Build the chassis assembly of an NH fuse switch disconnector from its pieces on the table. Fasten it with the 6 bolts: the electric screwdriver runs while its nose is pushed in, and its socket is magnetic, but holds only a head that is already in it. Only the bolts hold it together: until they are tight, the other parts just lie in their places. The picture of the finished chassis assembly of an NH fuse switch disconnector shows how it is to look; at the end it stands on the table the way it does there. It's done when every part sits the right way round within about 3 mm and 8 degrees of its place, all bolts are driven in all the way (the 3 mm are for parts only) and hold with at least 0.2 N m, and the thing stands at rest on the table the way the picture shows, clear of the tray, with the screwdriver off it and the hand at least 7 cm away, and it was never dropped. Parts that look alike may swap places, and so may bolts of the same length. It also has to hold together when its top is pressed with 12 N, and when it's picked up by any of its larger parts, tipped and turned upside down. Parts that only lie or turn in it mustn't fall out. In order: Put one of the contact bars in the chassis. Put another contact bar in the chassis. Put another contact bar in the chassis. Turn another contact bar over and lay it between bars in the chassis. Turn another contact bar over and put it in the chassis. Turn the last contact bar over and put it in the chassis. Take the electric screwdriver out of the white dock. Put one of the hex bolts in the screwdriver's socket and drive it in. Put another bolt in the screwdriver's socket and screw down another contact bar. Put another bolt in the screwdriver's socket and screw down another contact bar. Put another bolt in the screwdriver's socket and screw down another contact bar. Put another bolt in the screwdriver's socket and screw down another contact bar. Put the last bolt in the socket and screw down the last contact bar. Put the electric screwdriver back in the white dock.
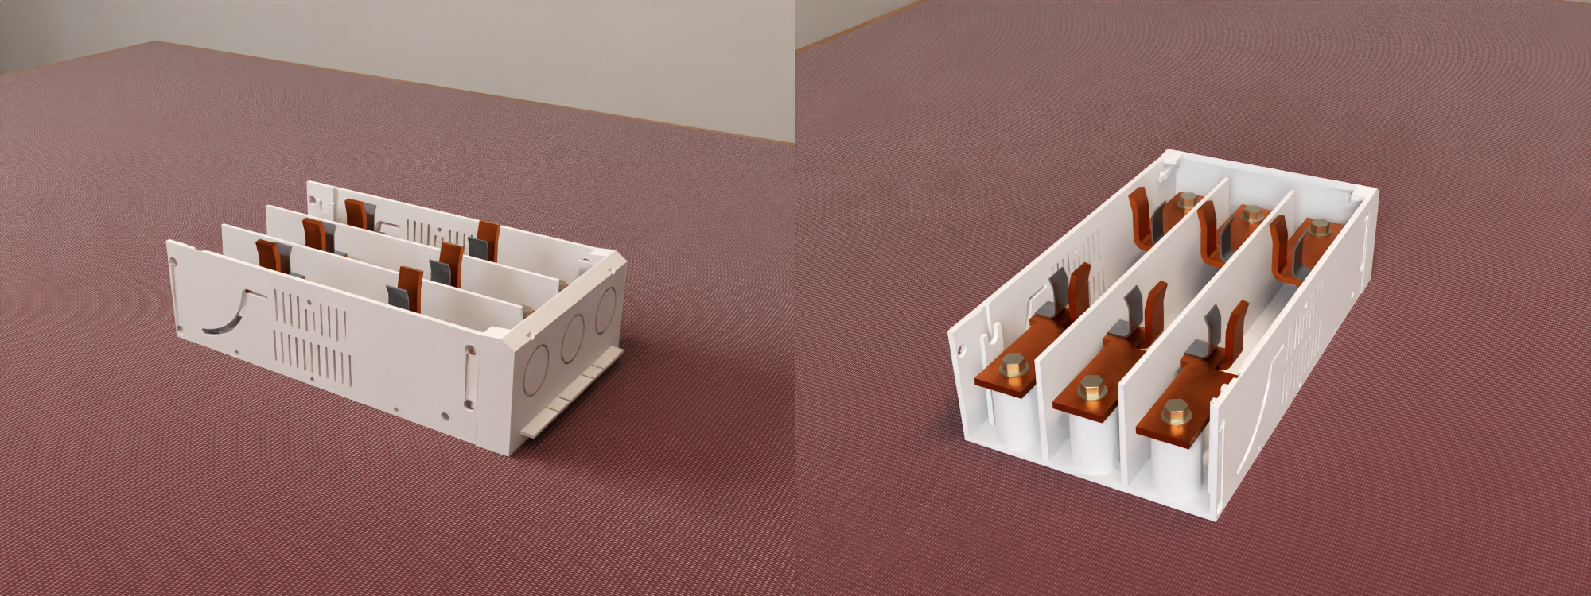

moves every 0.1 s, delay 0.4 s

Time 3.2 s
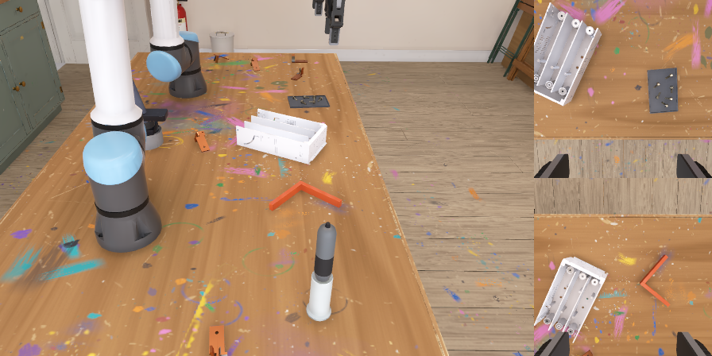C535 R534579504499600499499499400085 L534584592500600500501500600085

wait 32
R500500500500500500460 L500500500500500500460
R499501497500500500460 L500501504500499500460
R497504492500500500460 L500503509500497500460
R493508483500500500487 L499508518500494500475
R489512474500499500500 L498512529500492500500
R486516466 L498516538500489500500
R484518460500499500500 L498519544500486500500
R482520456 L497520547500485500500
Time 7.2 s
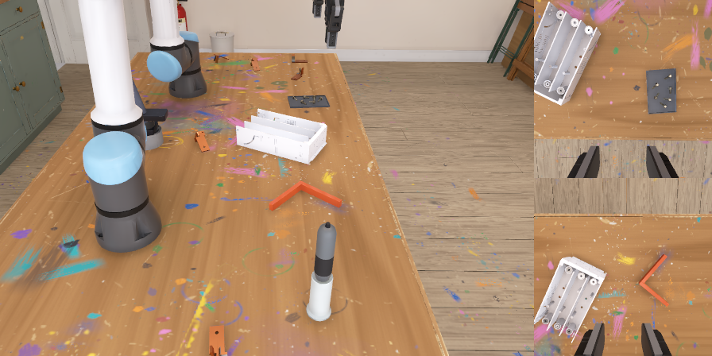C535 R533580502499600499499499400037 L534585594500600500499500600045

R481520455499499500500 L497520548501485500500
R480520456 L497520548501486500500
R480519457499499500500 L498520547501486500500
R481520456499499500500 L498520548501485499500
R482521455499499500500 L497520548501485499500
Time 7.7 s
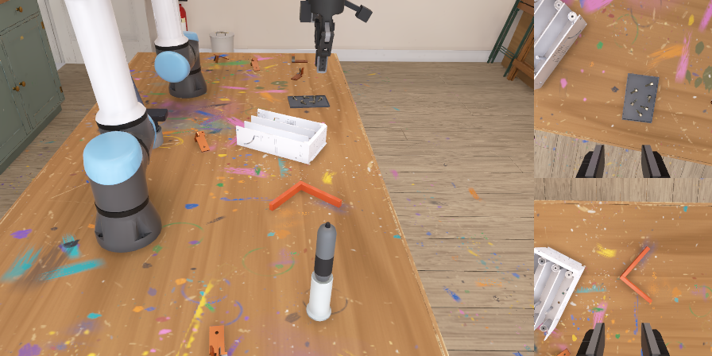C535 R525589483499600500501500400032 L533594615500600499477501597033

R482520455499499500500 L497520548501485500500
R482519456499499500500 L498520548501485500500
R482519457499499500500 L498520548501485500500
R482519456499499500500 L498521548501485500500
R481520456499499500500 L497521548501486500500
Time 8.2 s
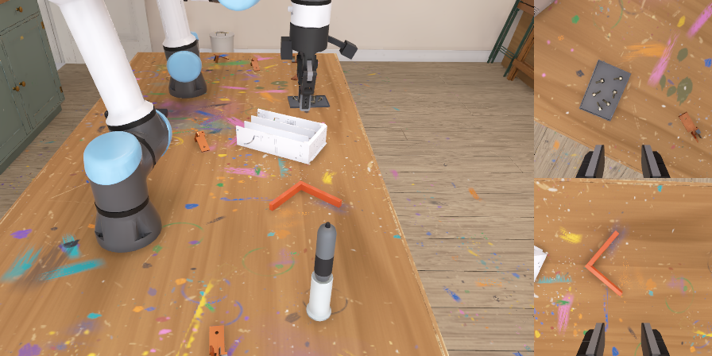C535 R515600459499600501502501400032 L531605642501600499451501587033

R481520456498499500500 L497520548501486500500
R481520455498498500500 L498520548501485500500
R481521455 L499520548501485500500
R482521455 L498520548501485500500
R482520455499499501500 L498520548501485500500
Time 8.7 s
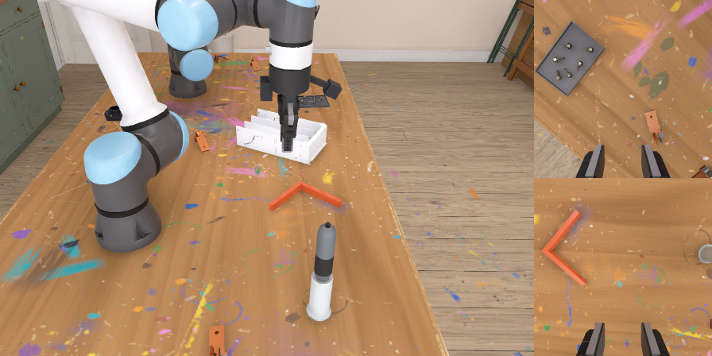C535 R505611435499600501505501400032 L529617668500600499429501570033

R482521455 L498520549501485500500
R483520456499499500500 L499520548501486500500
R482520455 L499521548501486500500
R481521455498499500500 L498520548501485500500
R482520455 L498520548501485500500
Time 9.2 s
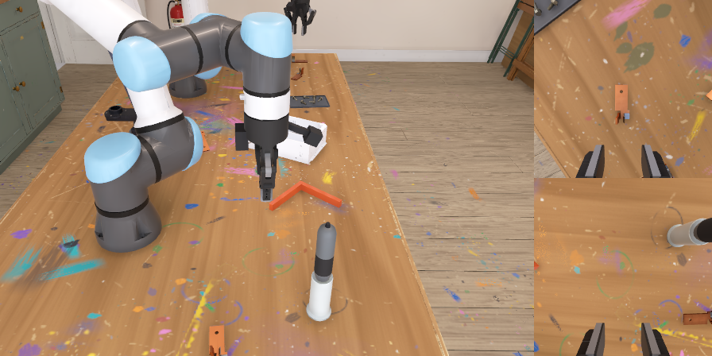C535 R495623410499600501507502400032 L528628695500600499412501547033

R482519456499499501500 L498521546501486500500
R482520456499498501500 L498523541501488500500
R482521456 L499524534501490500500
R485523462 L499524522501493500500
R488525468 L500523513501496500500
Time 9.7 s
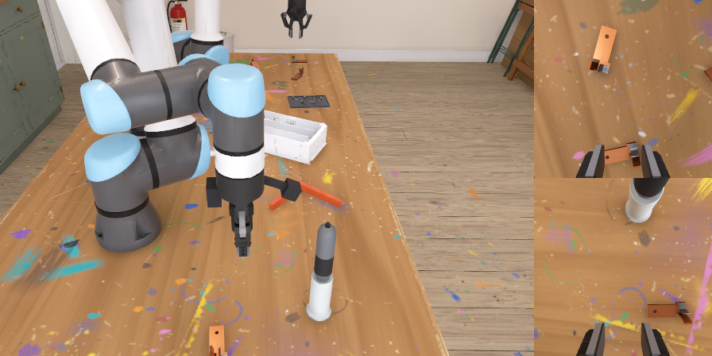C535 R485634386500600501509501400032 L526639721500600499402500521033

R492525478499499500500 L500517506
R496522488 L500510501
R498516494
R500510498
R501505500 L500500500
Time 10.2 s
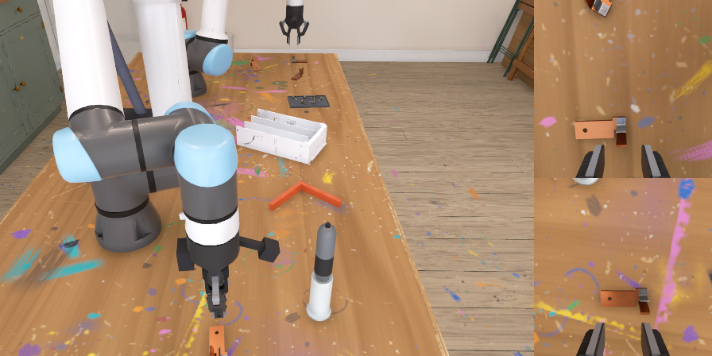C535 R476646365499600502510502401032 L525652737500600499400500504033

hold
R500500500
hold
hold
hold
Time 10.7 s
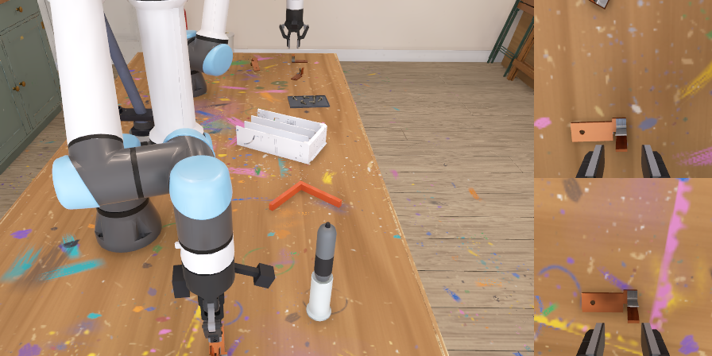C535 R475654362499600501511501401032 L525654737500600500400500504033

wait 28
L501502501500499500500
L501507503
L501514504500498500500
L501521506500498500500
L501525505500498500500
L500523503
L500517501
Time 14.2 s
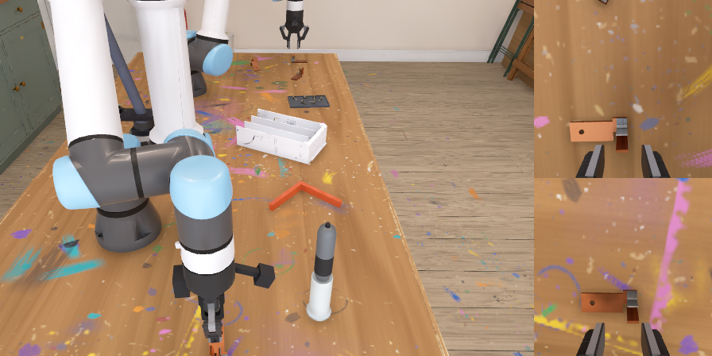C535 R475654362499600501511501401032 L526656738500600500400500503033

L500509500
L500504500
hold
hold
L500500500500500500467
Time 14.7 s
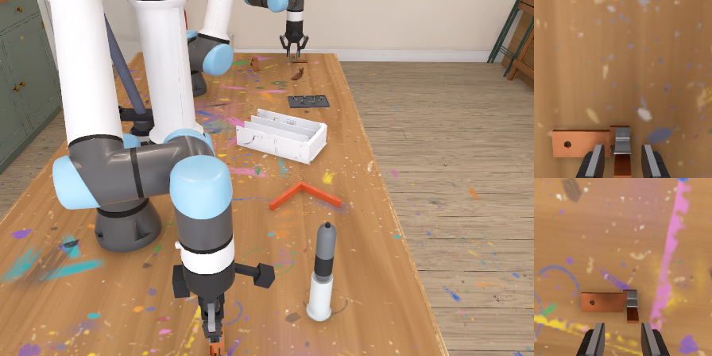C535 R475654362499600501511501401032 L526667740500600500400500500033

hold
hold
hold
hold
hold
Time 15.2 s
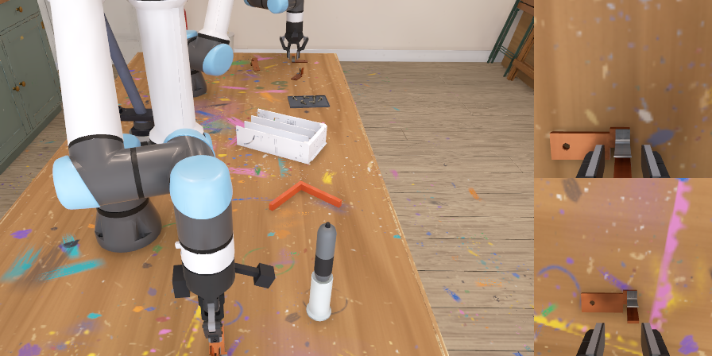C535 R475654362499600501511501401032 L526668740500600500400500500021

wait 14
L500498500
L500494500
L500487499
L500477497
L501471492
L500471483500501500500
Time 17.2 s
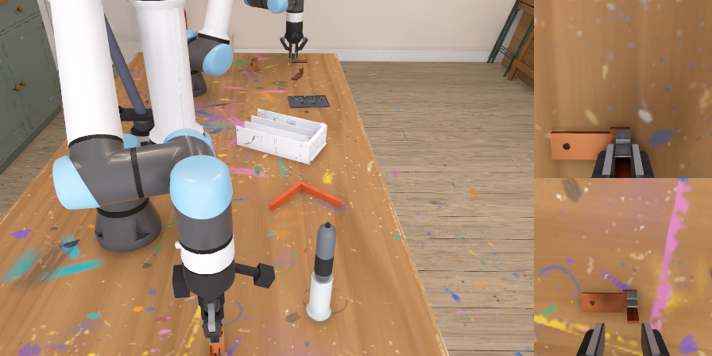C535 R475654362499600501511501401032 L526668740500600500400500500012

L499476472500503500500
L498485461500503501500
L498493453500503501500
L498496450499504500500
L499497448499504500500
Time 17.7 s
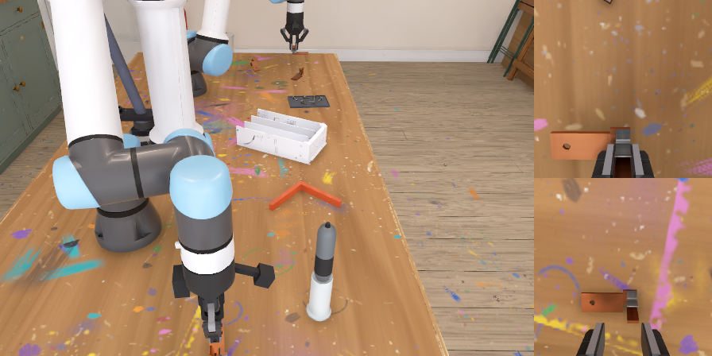C535 R475654362499600501511501401032 L526656736500600500400500501012

L498496447499504500500
L497496447499504500500
L498497448499503500500
L499497447499504500500
L499497447499504500500
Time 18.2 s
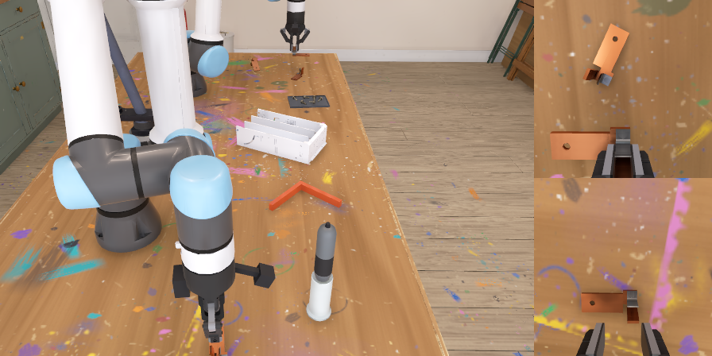C535 R475654362499600501511501401032 L525651711500600501400500508012

L499497448499504500500
L499496448499504500500
L499496448499504500500
L499497447499504500500
L498498448499504500500
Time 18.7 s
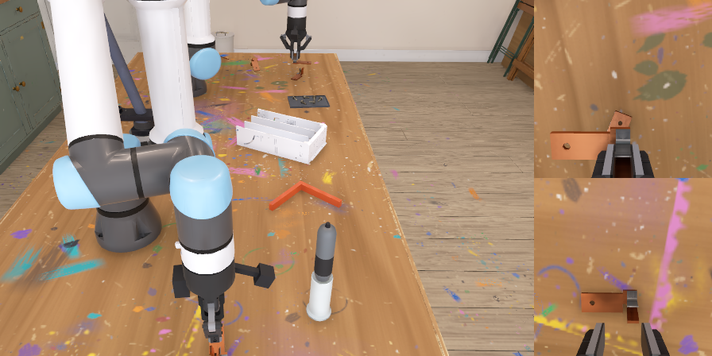C535 R475654362499600501511501401032 L524649681500600500401500515012

L497496448499503500500
L497495448499503499500
L499495449499504499500
L500496450499504500500
L499496449499504500500
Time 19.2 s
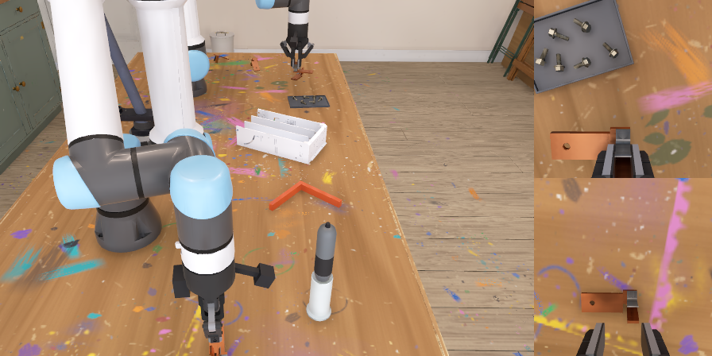C535 R475654362499600501511501401032 L524648652499600500403499522012

L499496448499504500500
L499497449499504500500
L498498448499504500500
L498497448499504500500
L499497448499504500500
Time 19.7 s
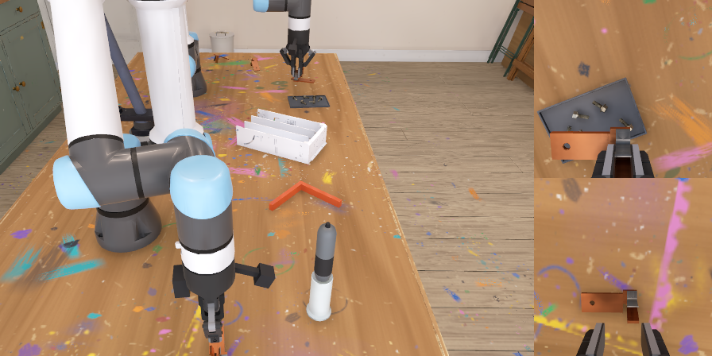C535 R475654362499600501511501401032 L523645624500600500404500529012

L500497448498503500500
L500496448498503500500
L499496447499504500500
L499496448499504500500
L499497448499504499500
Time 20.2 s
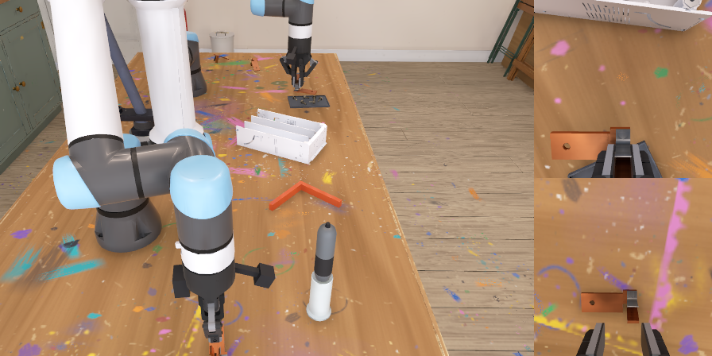C535 R475654362499600501511501401032 L522644595499600501407499536012

L499499453499504499500
L499504462499503500500
L499509471
L500513483499501500500
L501514492
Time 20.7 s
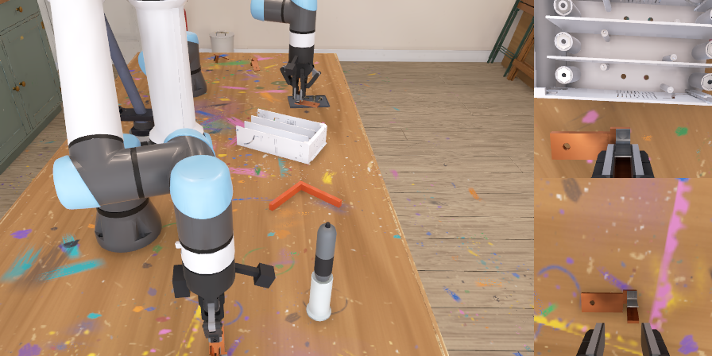C535 R475654362499600501511501401032 L521642566500600500410500543012

L501510498
L501506500
hold
hold
hold
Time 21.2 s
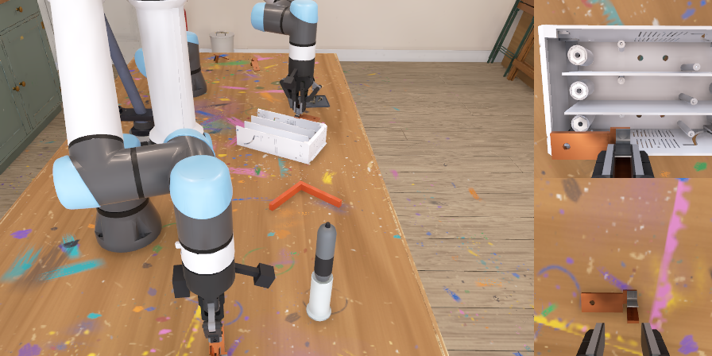C535 R475654362499600501511501401032 L521647553499600499411500546012

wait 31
L500502500
L500504500
L500509500
L500513500501500499500
L500514500
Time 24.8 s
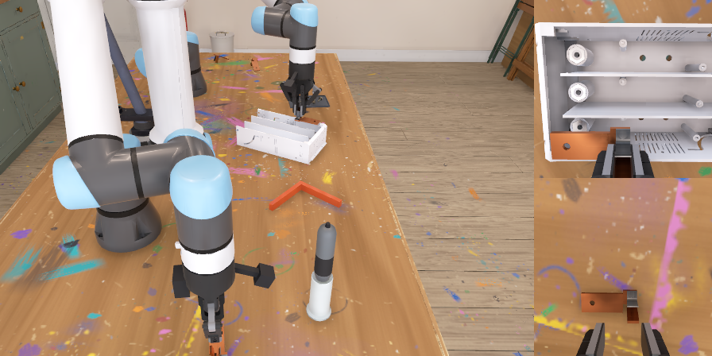C535 R475654362499600501511501401032 L521648553500600499411500546012

L500512499
L500508499
L500505500
hold
L500501500
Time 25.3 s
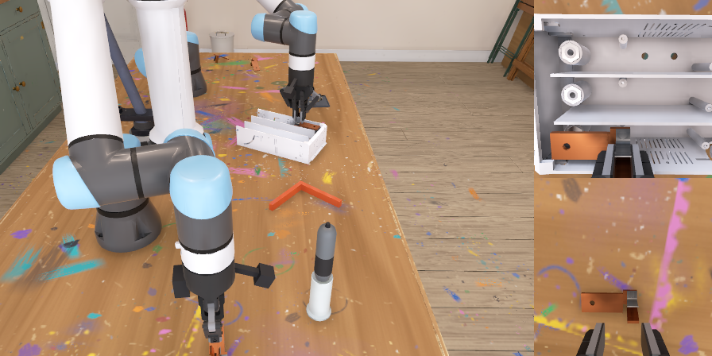C535 R475654362499600501511501401032 L521654553500600500411500546012

hold
hold
hold
hold
hold
hold
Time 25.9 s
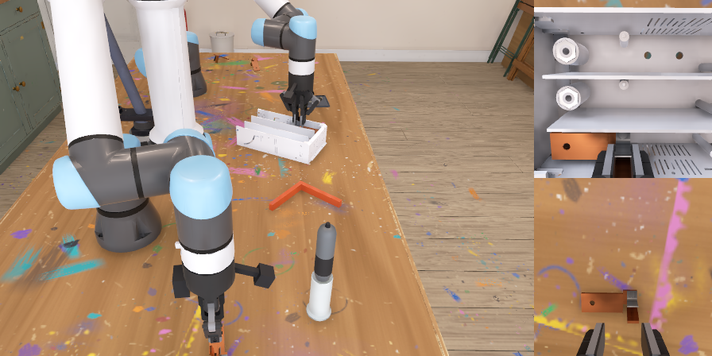C535 R475654362499600501511501401032 L521656552500600500411500546012

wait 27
L500501500
L500502500
hold
L500501500
L500502500
hold
L500501500
L500501500
hold
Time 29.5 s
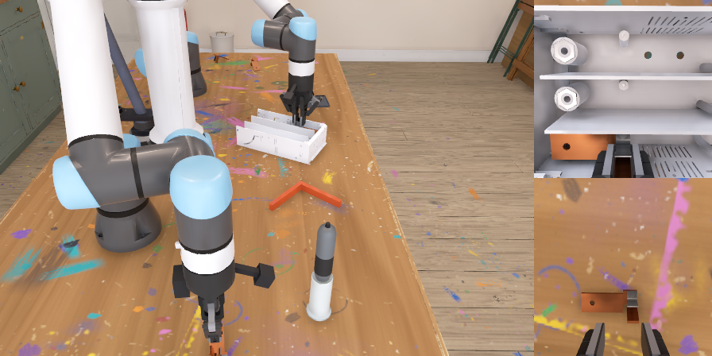C535 R475654362499600501511501401032 L521657552500600500411500546012

L500501500
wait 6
L500501500500500500520
hold
hold
hold
hold
hold
L500499500
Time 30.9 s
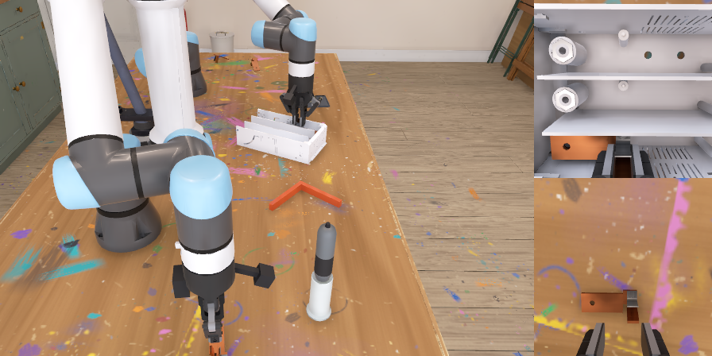C535 R475654362499600501511501401032 L521658552500600500411500546012

L500495500
L500488500
L500479500
L500474501
L500478500
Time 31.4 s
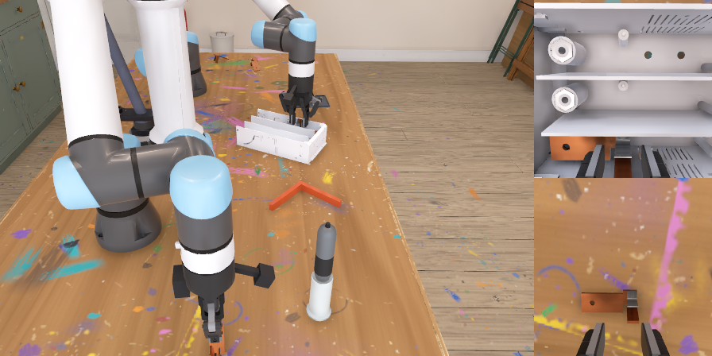C535 R475654362499600501511501401032 L521658552500600500411500546032

L500486500
hold
L501498500
hold
L500500500
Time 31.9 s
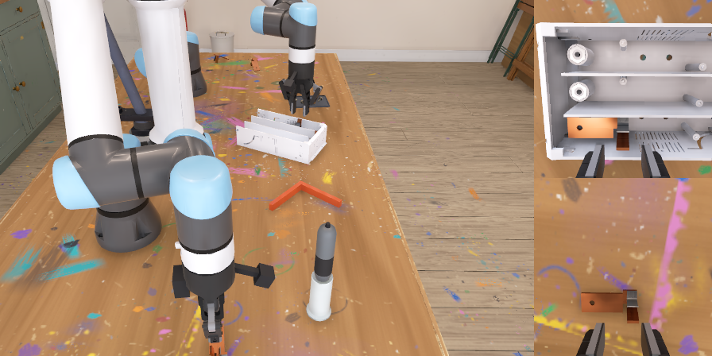C535 R475654362499600501511501401032 L521647553500600500411500546032

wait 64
R500504498
R499509496
R499517494499501500500
R499523494499501499500
R500524496
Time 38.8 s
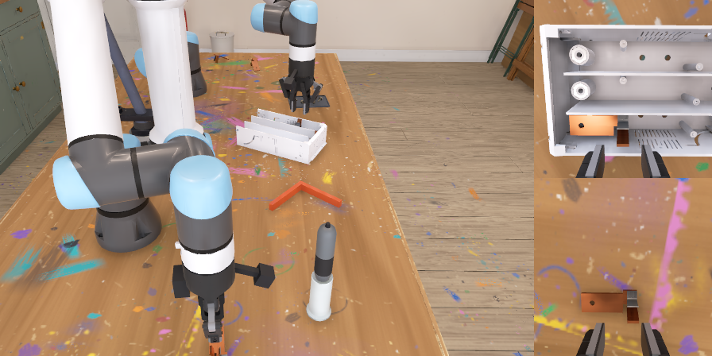C535 R475654362499600501511501401032 L521646553500600500411500546032

R500520498
R500514500
R500507500
hold
R500501500
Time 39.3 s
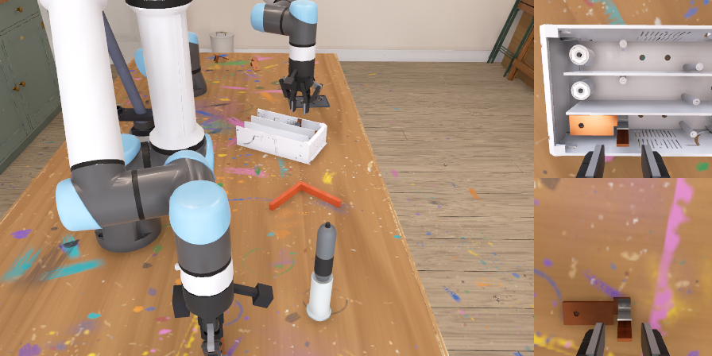C535 R475663359500600501511501401032 L521646553500600500411500546032

R500500500500500500468
hold
hold
hold
hold
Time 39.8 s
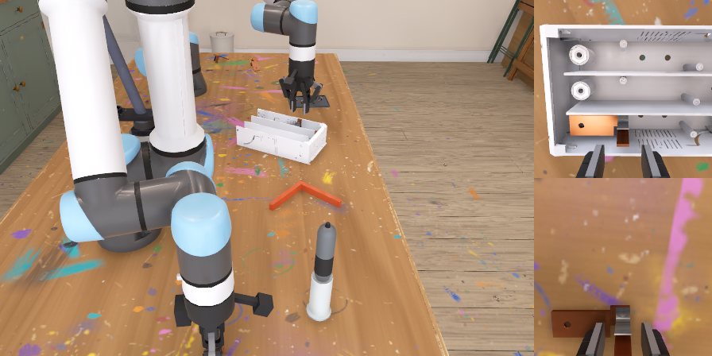C535 R475668359500600500511500401032 L521646553500600500411500546032

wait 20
R500499500 L500499500
R500495500 L500496501
R500488500 L501492504500499500500
R500478502 L501489511500496500500
R501471507500499500500 L502489520500493500500
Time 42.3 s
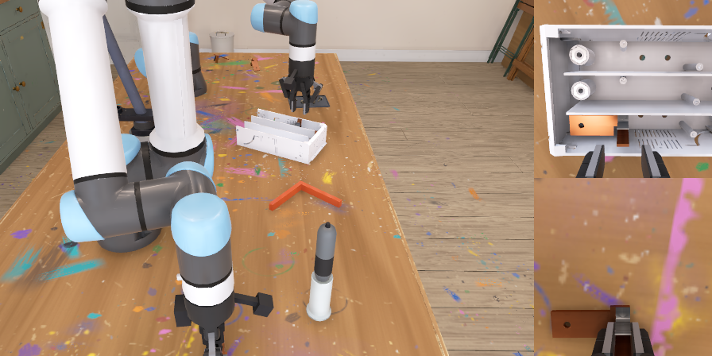C535 R475667359500600500511500401012 L521646553500600500411500546032

R501470517500497500500 L503492532500490500500
R502476528500495501500 L503496541500488501500
R504485539501494501500 L504500546500486500500
R504492546501493501500 L504503549501485500500
R504495551501492500500 L504503552501484500500
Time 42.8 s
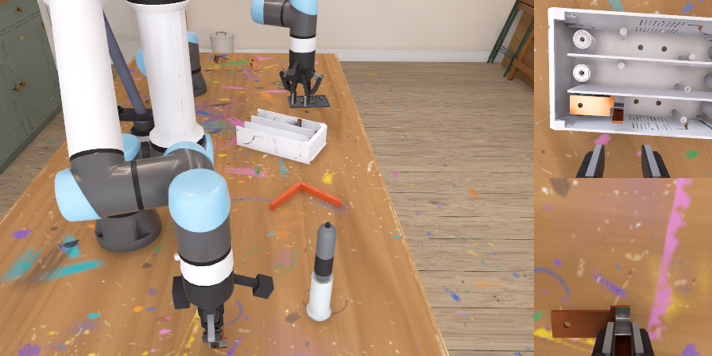C535 R475657361500600500512500401012 L522642559500600500408500539032

R504496551501492500500 L505502551500485500500
R505497552501492500500 L505502550500485500500
R505497552501492500500 L504502549501485500500
R506496553501492500500 L504503550501484500500
R506496552501492500500 L504503551501484500500
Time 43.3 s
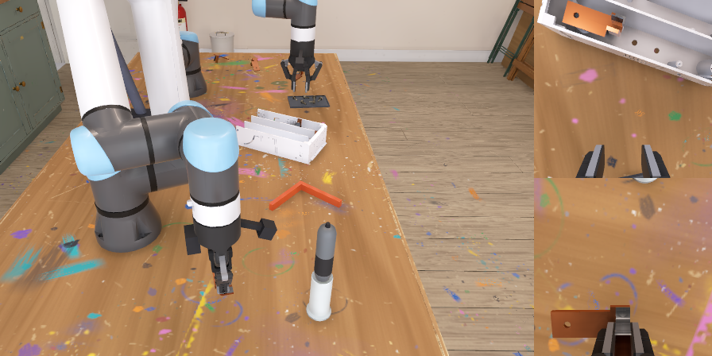C535 R477651382500600500523500403012 L523642583500600500401500515033

R505496551501492501500 L504503550501485500500
R504496551501492500500 L504503550501485500500
R504497551501492500500 L504503549501485500500
R505497552502492500500 L505502550501485500500
R506496552502492500500 L504502551501485500500
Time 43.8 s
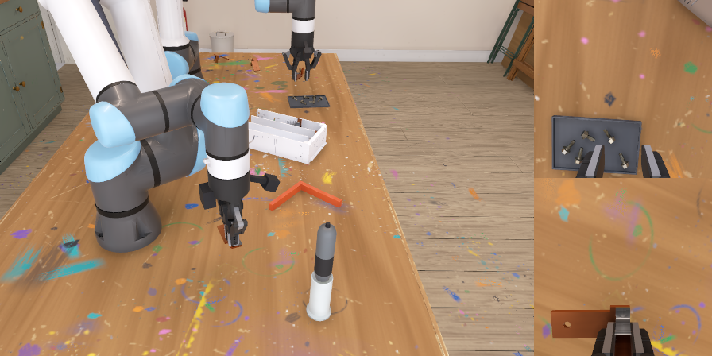C535 R479649410500600499537500407012 L526643611500600499401500485033

R506496552501492500500 L504502551501484500500
R505495552501492500500 L505503550501484500500
R505496553501492500500 L506504551501485500500
R505497553502492500500 L505503550501485500500
R506496553502492500500 L505503551501484500500
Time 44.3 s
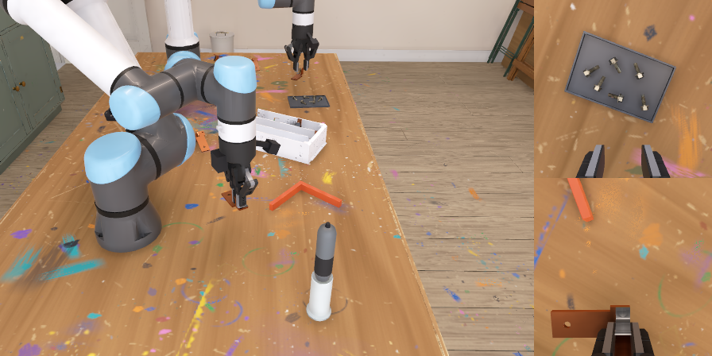C535 R482647441499600499552500415012 L528645642500600499411500455032

R506496553501492500500 L504504550501485500500
R506496554501492500500 L504504551501485500500
R506497553502492500500 L504503550501485500500
R505497552502492500500 L504506547500486500500
R505497553502492500500 L503510539500488500500
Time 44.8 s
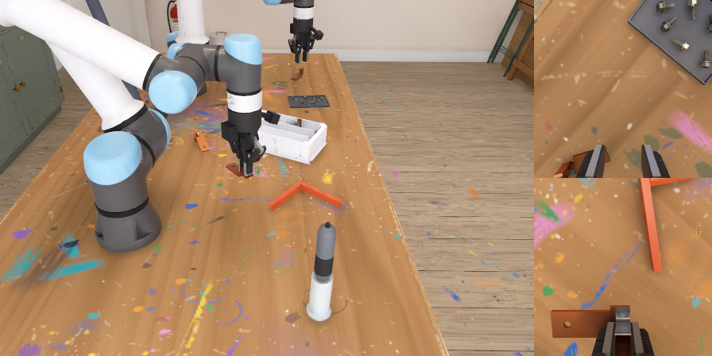C535 R484645469499600499564500423012 L530647670500600500428500430032

R505497552502492500500 L502515529501491500500
R505498552501492500500 L502517518501495500500
R506497553501492500500 L501517509501497500500
R506496553502492500500 L500512503
R506497553502492500500 L500507501
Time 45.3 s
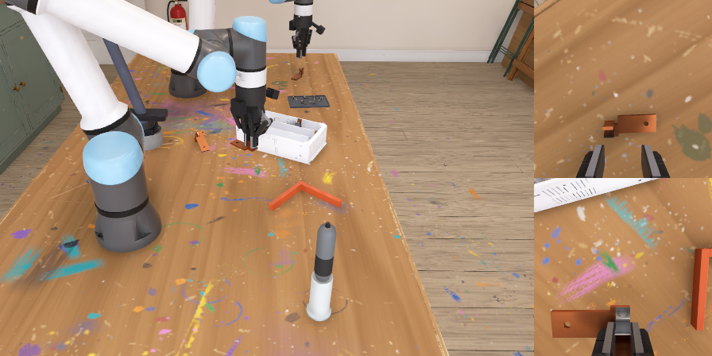C535 R486643495499600498574500433012 L531650693500600499447499415032

R505498552502492500500 L500503500
R505500547502493500500
R505504540501494500500
R504509530501496500500
R502513519501498500500
